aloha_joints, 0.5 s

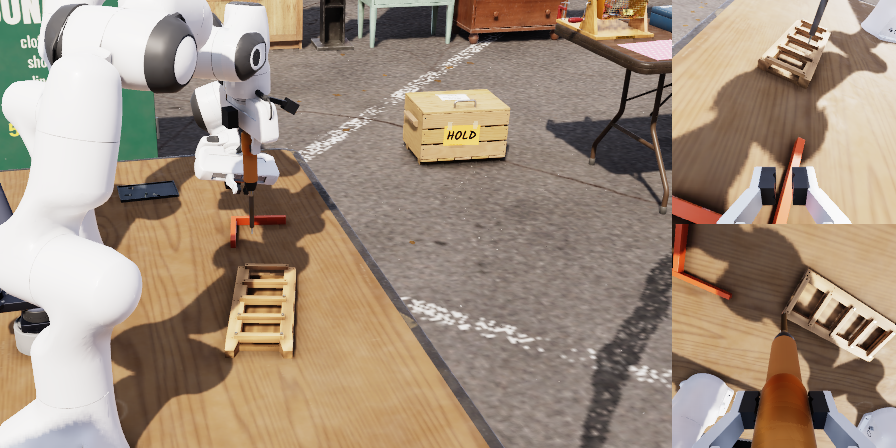R joints 42 17 14 100 -5 62 44, 431 162 303, 1 1 -100, 24 -97 -1, 34. L joints -44 21 18 139 53 70 36, 453 383 108, 1 -90 -43, -97 -11 21, 11. Camera 111 -1511 940, 26 86 -43, 96 -28 2
[-0.768, 0.368, 0.320, 2.434, 0.933, 1.221, 0.635, 0.14, 0.738, 0.303, 0.242, 1.753, -0.089, 1.081, 0.769, 0.43]

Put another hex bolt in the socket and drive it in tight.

[-0.759, 0.276, 0.158, 2.457, 0.699, 1.057, 0.889, 0.14, 0.664, 0.018, 0.228, 2.203, -0.013, 0.913, 0.661, 0.00]
